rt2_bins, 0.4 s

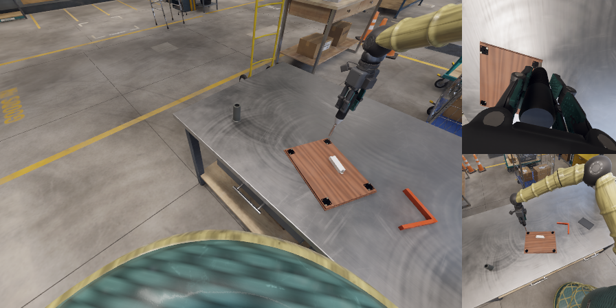R 843 -325 205, -4 0 -100, 48 -88 -2, 34. Camera 126 14 663, 63 12 -77, 19 -98 0

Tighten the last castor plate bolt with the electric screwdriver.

0 125 125 123 128 128 128 255
